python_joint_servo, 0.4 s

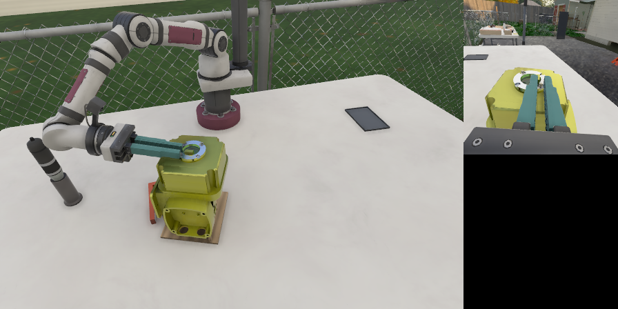R joints 47 64 63 13 137 -3, 431 -159 217, 31 94 -14, 95 -32 -2, 10. Camera 866 -125 561, -74 15 -65, 22 97 -4
arm.servo_j([0.825, 1.113, 1.100, 0.220, 2.389, -0.058])
arm.gripper.move(0.010)

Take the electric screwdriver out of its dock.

arm.servo_j([0.844, 1.046, 1.116, 0.159, 2.392, -0.061])
arm.gripper.move(0.050)
